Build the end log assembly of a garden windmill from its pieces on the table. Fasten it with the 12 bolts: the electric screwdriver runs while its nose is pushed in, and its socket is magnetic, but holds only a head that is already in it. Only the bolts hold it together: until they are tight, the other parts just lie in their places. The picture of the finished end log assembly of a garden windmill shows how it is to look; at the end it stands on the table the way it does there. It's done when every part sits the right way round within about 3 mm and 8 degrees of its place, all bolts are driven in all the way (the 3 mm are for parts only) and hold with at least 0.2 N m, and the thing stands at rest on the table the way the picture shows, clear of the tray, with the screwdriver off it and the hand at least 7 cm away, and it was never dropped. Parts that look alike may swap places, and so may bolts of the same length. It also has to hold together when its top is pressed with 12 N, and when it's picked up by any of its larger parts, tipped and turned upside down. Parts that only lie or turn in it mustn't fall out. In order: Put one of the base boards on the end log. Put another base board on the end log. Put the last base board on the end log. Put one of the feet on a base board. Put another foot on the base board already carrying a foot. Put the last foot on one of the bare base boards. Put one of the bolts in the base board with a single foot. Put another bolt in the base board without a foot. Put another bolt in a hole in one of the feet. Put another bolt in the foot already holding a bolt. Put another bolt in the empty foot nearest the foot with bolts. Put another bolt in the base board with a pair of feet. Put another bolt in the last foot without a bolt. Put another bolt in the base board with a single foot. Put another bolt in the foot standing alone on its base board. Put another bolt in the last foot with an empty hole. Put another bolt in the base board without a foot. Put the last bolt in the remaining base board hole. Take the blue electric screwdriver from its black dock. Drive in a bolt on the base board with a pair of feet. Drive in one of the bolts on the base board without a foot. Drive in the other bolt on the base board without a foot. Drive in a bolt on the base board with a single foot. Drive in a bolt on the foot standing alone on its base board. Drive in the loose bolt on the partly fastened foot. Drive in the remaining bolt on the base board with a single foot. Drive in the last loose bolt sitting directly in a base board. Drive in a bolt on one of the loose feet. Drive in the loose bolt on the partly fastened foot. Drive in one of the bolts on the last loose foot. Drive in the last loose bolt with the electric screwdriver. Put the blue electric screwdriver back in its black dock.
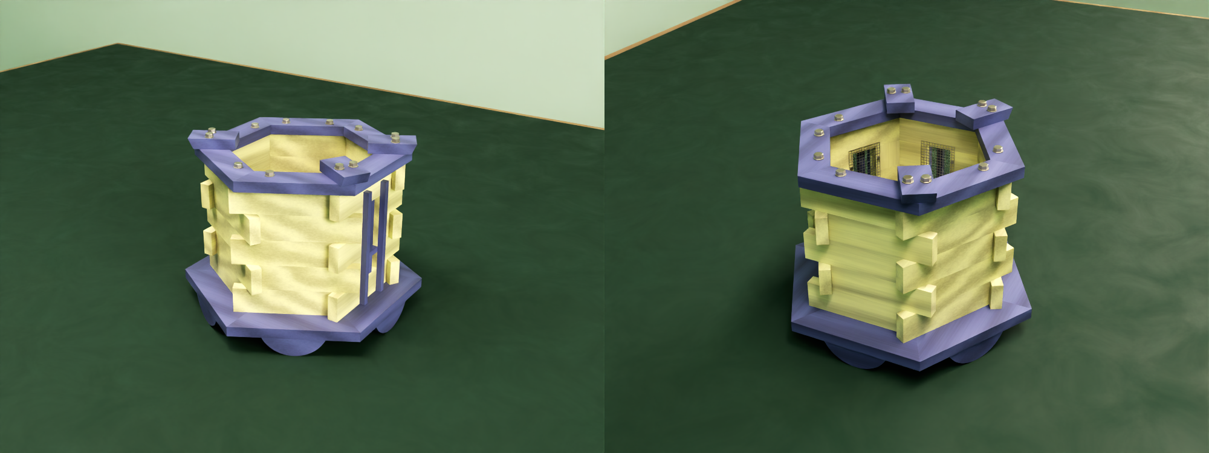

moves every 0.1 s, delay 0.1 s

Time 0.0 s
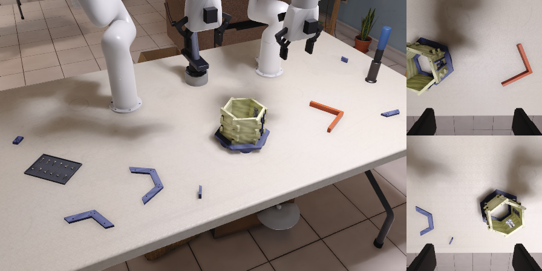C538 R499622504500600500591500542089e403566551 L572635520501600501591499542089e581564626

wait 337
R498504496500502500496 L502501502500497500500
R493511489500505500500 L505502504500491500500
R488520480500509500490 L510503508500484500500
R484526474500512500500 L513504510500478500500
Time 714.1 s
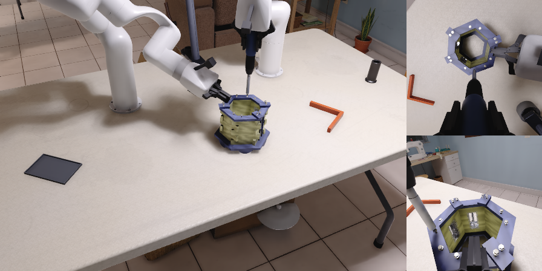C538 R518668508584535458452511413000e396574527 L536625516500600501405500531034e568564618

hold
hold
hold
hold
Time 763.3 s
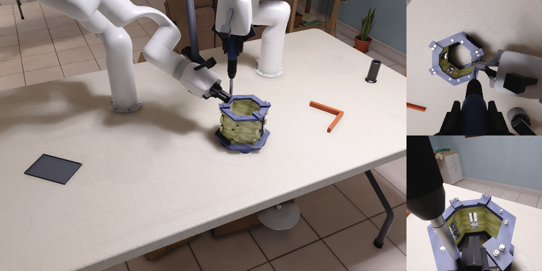C538 R518668508584535458452511413000e396574527 L521626512500600501405500531034e566565608

hold
hold
hold
hold
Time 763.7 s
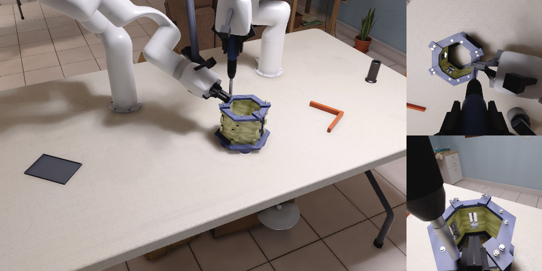C538 R518668508584535458452511413000e396574527 L521626512500600501405500531034e566565608

L500500500
hold
hold
hold
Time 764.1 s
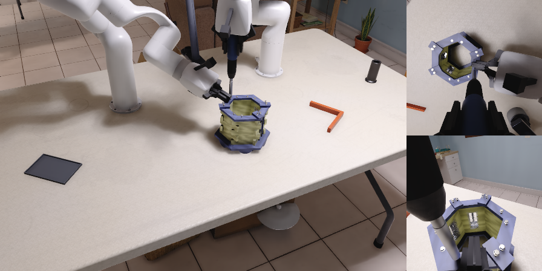C538 R518668508584535458452511413000e396574527 L521626512500600501405500531034e566565608

hold
hold
hold
hold
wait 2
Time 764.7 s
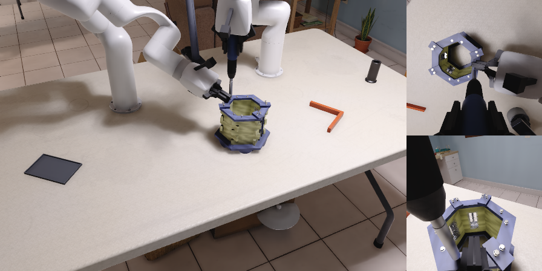C538 R518668508584535458452511413000e396574527 L521626512500600501405500531034e566565608

hold
hold
hold
hold
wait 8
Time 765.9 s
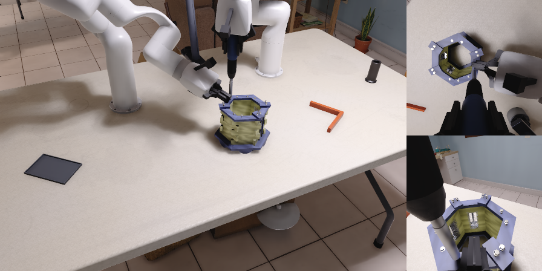C538 R518668508584535458452511413000e396574527 L521626512500600501405500531034e566565608

hold
hold
hold
hold
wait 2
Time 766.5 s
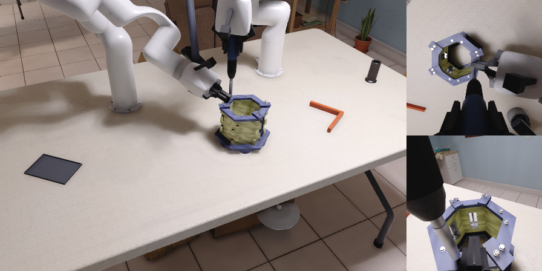C538 R518668508584535458452511413000e396574527 L521626512500600501405500531034e566565608

hold
hold
hold
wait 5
L499500500
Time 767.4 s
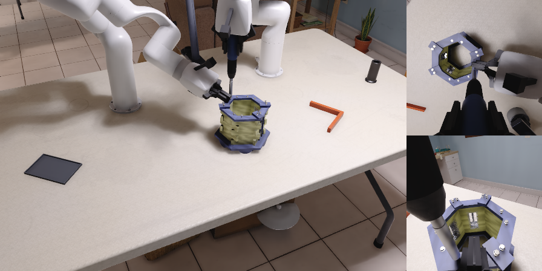C538 R518668508584535458452511413000e396574527 L521626512500600501405500531034e566565608

hold
L498500500
hold
hold
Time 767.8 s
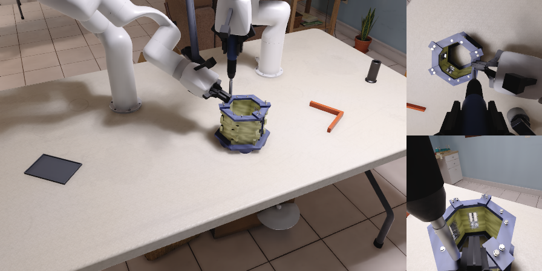C538 R518668508584535458452511413000e396574527 L521626512500600501405500531034e566565608

hold
L501500500
L502500500
hold
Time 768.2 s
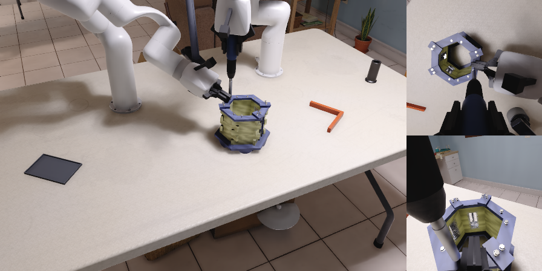C538 R518668508584535458452511413000e396574527 L520626512501600501405500532034e566565608

hold
hold
hold
hold
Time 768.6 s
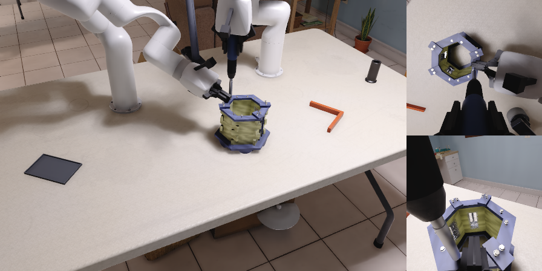C538 R518668508584535458452511413000e396574527 L521626512500600501405500531034e566565609

hold
hold
hold
hold
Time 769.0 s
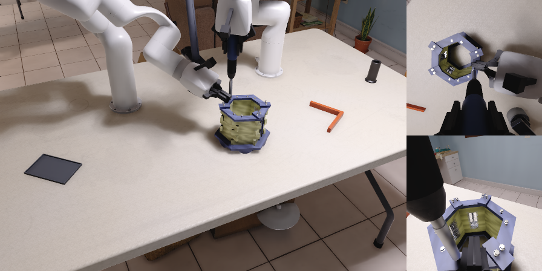C538 R518668508584535458452511413000e396574527 L521626512500600500405500531034e566565609

hold
hold
hold
hold
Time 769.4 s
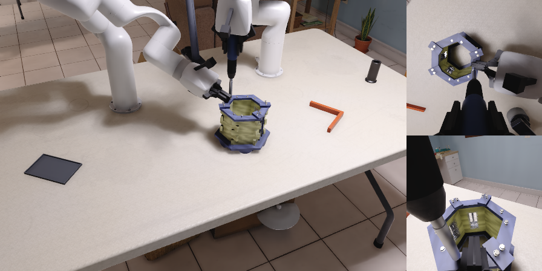C538 R518668508584535458452511413000e396574527 L521626512500600500405500531034e566565609

hold
hold
hold
hold
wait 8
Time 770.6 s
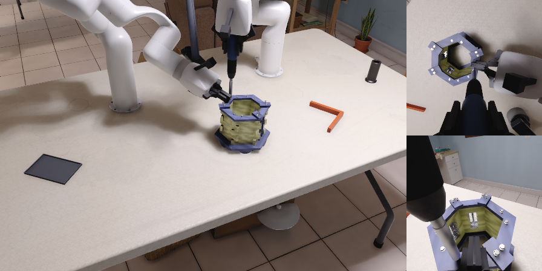C538 R518668508584535458452511413000e396574527 L521626512500600500405500531034e566565609

hold
hold
hold
hold
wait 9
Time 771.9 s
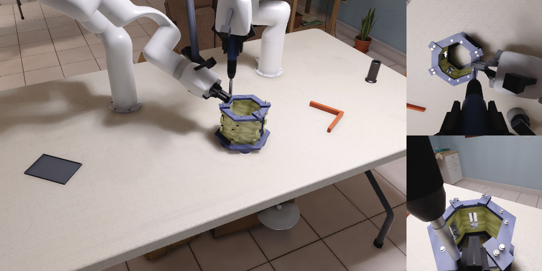C538 R518668508584535458452511413000e396574527 L521626512500600500405500531034e566565609

hold
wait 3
L500500499
hold
L500500498
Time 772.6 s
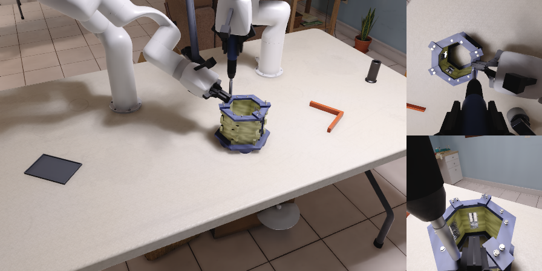C538 R518668508584535458452511413000e396574527 L521626512500600501405500531034e566565609

L500500498
hold
hold
L500500501
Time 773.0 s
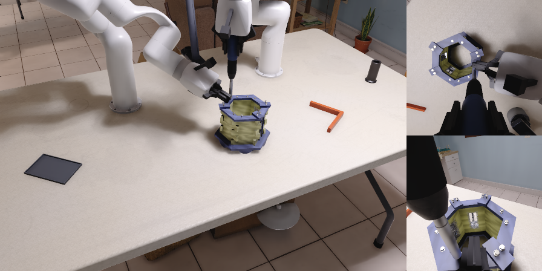C538 R518668508584536458452511413000e396574527 L521626511500600501405500531034e566566608

L500500502
hold
hold
hold
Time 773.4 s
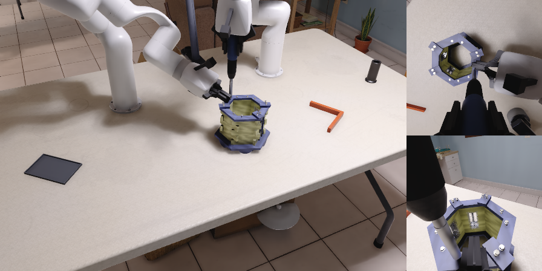C538 R518668508584535458452511413000e396574527 L521626512500600500405500531034e566565608

hold
hold
hold
hold
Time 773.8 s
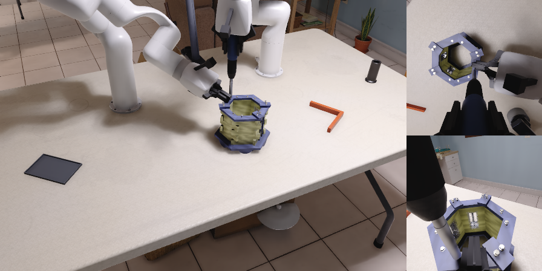C538 R518668508584535458452511413000e396574527 L521626512500600500405500531034e566565609

hold
hold
hold
hold
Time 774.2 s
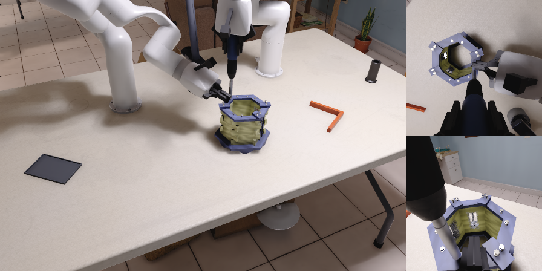C538 R518668508584535458452511413000e396574527 L521626512500600500405500531034e566565609

hold
hold
hold
hold
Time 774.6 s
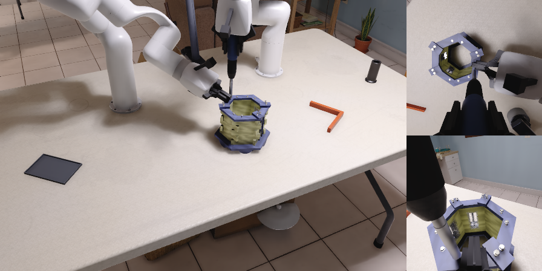C538 R518668508584535458452511413000e396574527 L521626512500600500405500531034e566565609

hold
hold
hold
hold
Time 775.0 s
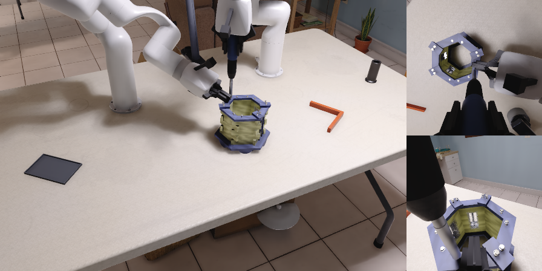C538 R518668508584535458452511413000e396574527 L521626512500600500405500531034e566565608

hold
hold
hold
hold
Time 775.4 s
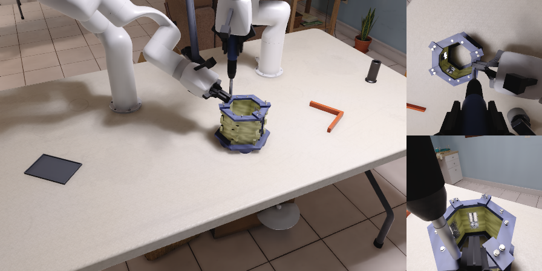C538 R518668508584535458452511413000e396574527 L521626512500600500405500531034e566565608

hold
hold
hold
hold
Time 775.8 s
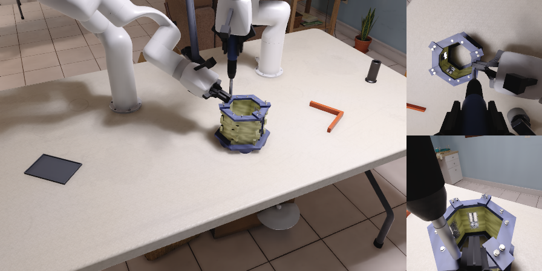C538 R518668508584535458452511413000e396574527 L521626512500600500405500531034e566565609

hold
hold
hold
hold
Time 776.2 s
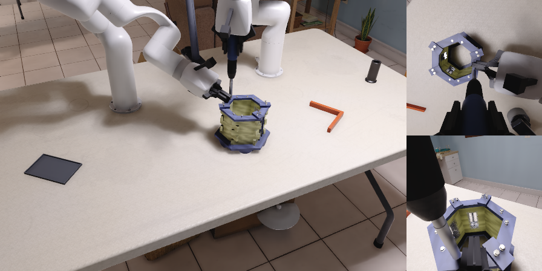C538 R518668508584535458452511413000e396574527 L521626512500600500405500531034e566565609

hold
hold
hold
hold
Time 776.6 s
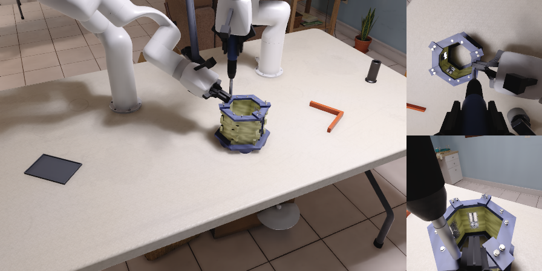C538 R518668508584535458452511413000e396574527 L521626512500600500405500531034e566565609

hold
hold
hold
hold
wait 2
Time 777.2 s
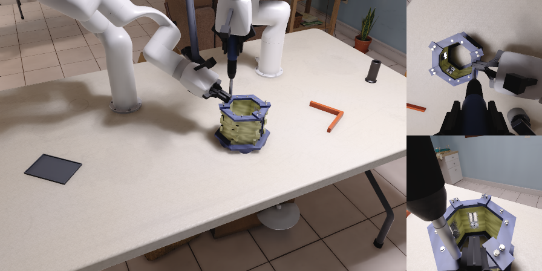C538 R518668508584535458452511413000e396574527 L521626512500600500405500531034e566565609

hold
hold
hold
hold
hold
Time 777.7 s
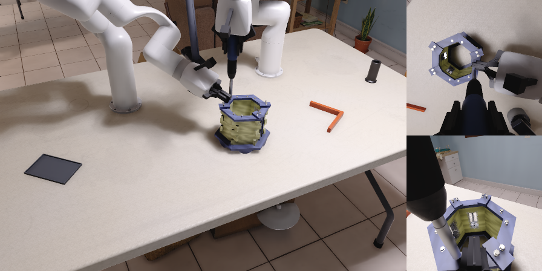C538 R518668508584535458452511413000e396574527 L521626512500600500405500531034e566565609

L500502500
L500504501
L500505501
L500504500
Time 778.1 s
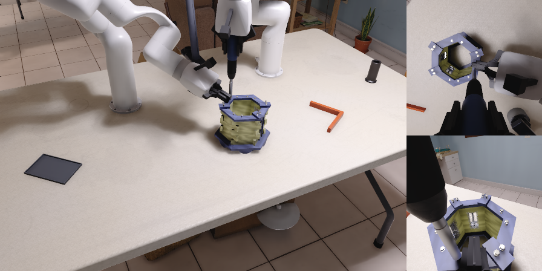C538 R518668508584535458452511413000e396574527 L521627512500600500405500531034e566565608

L500506500
hold
L500505501
L500506500
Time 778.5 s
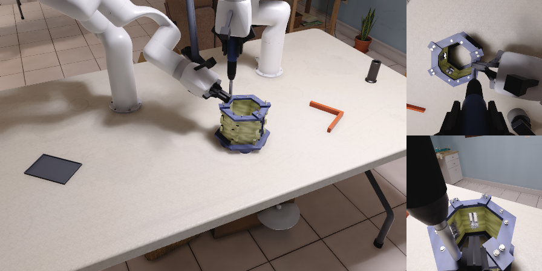C538 R518668508584535458452511413000e396574527 L521627512500600500405500531034e566565608

hold
L501506500
hold
hold
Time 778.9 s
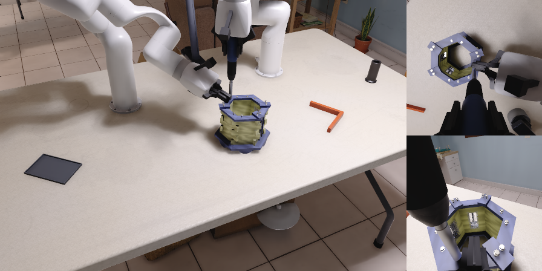C538 R518668508584535458452511413000e396574527 L521628512500600501405500531034e566565608

hold
hold
L500505501
L500506501
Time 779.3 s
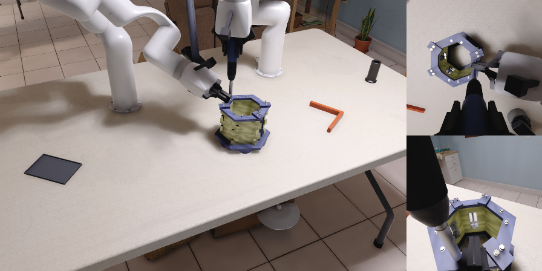C538 R518668508584535458452511413000e396574527 L521628512500600501405500531034e566565608

hold
L500506500
L500506500
L500507500
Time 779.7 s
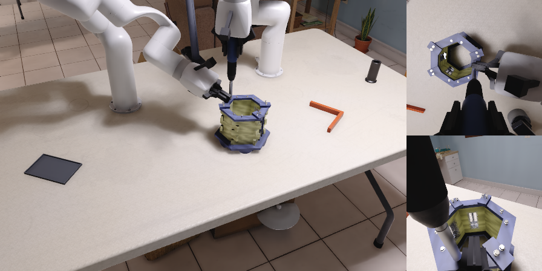C538 R518668508584535458452511413000e396574527 L521628512500600500405500531034e566565609

hold
hold
hold
L501507501
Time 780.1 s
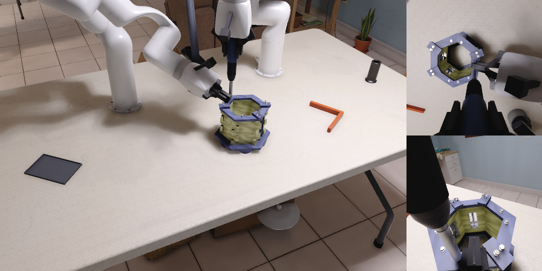C538 R518668508584535458452511413000e396574527 L521628512500600501405500531034e566565608

hold
hold
L500507500
hold
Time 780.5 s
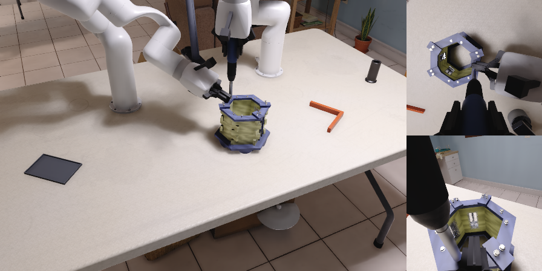C538 R518668508584535458452511413000e396574527 L521629512500600500405500531034e566565609

hold
hold
hold
L500507501
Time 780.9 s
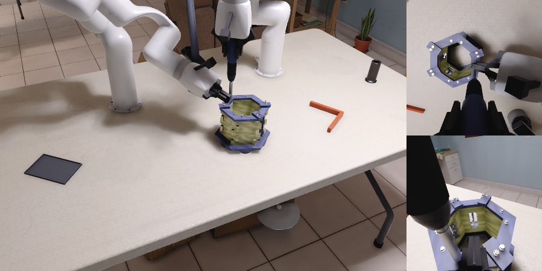C538 R518668508584535458452511413000e396574527 L521629512500600500405500531034e566565608

hold
hold
hold
L501507500
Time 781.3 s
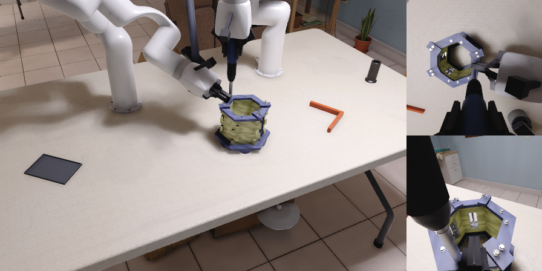C538 R518668508584535458452511413000e396574527 L521629512500600500405500531034e566565609

hold
hold
hold
L500507501
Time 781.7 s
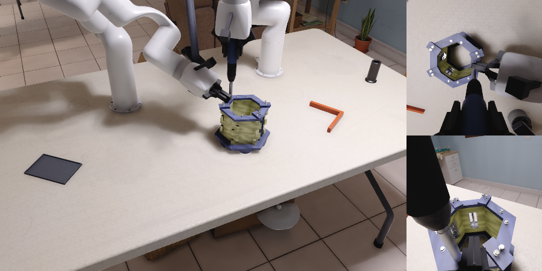C538 R518668508584535458452511413000e396574527 L521629512500600500405500531034e566565608

hold
hold
hold
hold
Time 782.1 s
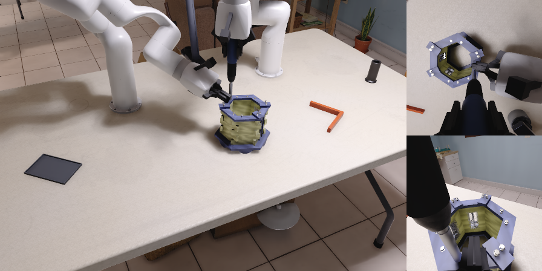C538 R518668508584535458452511413000e396574527 L521629512500600500405500531034e566565609

hold
hold
hold
hold
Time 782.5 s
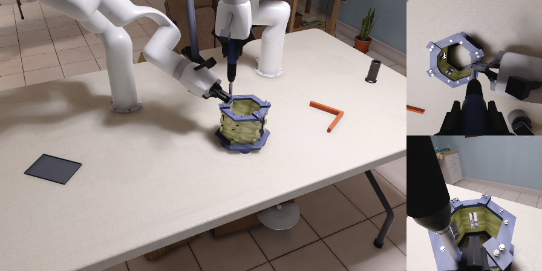C538 R518668508584535458452511413000e396574527 L521629512500600500405500531034e566565609

hold
hold
hold
hold
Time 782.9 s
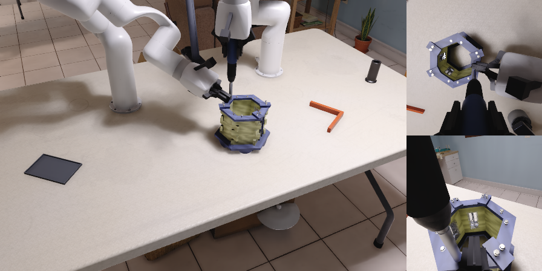C538 R518668508584535458452511413000e396574527 L521629512500600500405500531034e566565609

hold
hold
hold
hold
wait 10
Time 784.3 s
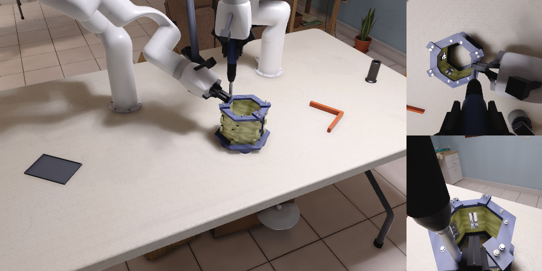C538 R518668508584535458452511413000e396574527 L521629512500600500405500531034e566565609

hold
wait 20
L500503501
L500496501
L500490500
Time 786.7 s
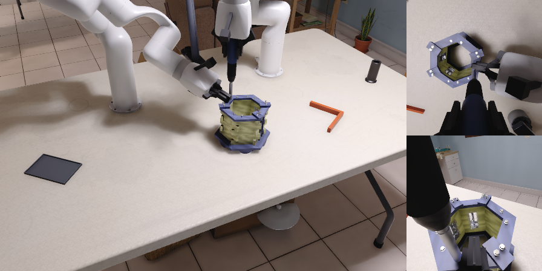C538 R518668508584535458452511413000e396574527 L521629512500600500405500531034e566565609

L500487500
L500480500
L500479499
L501482499
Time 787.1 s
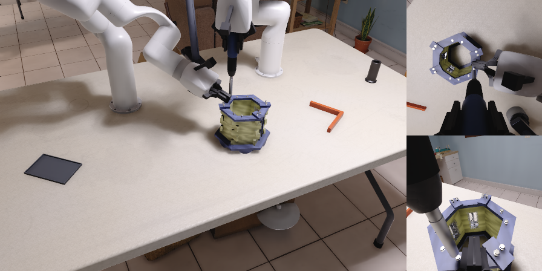C538 R518668508584535458452511413000e396574527 L521623512500600501405500531034e566565609

L501482499
L500482500
L500482500
L499483500
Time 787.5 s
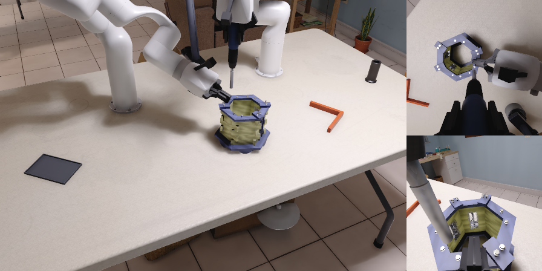C538 R518668508584535458452511413000e396574527 L521616512500600501405500531034e566566608

L499483499
L495487494
L491492486
L487498479
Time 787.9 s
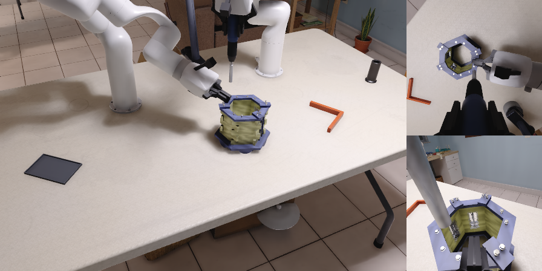C538 R518668508584535458452511413000e396574527 L520610510500600500405500531034e566566605

L485500475
L487503481
L492507489
L497511496
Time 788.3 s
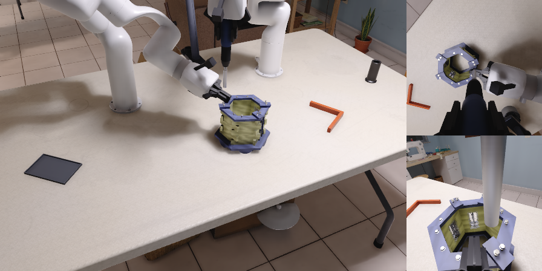C538 R518668508584535458452511413000e396574527 L515611502500600501405500531034e563570593

L500513499
L502513500
L501513500
L500513501
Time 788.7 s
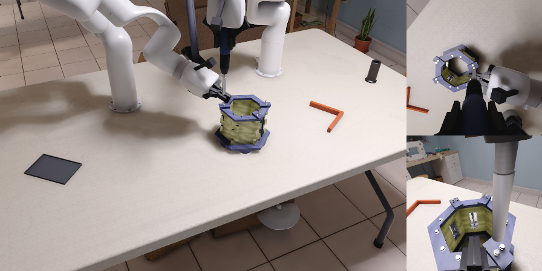C538 R518668508584535458452511413000e396574527 L515617501500600501405500531034e564570594

L500512500
L500510500
L500507500
L500503500
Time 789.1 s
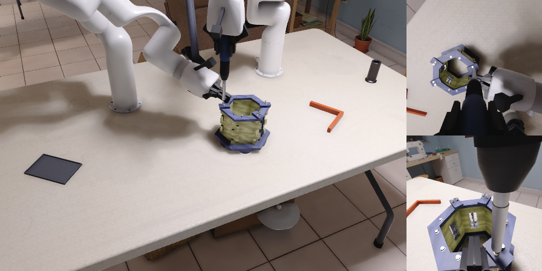C538 R518668508584535458452511413000e396574527 L514622501500600501405500531034e564570595

hold
L500499500
hold
hold
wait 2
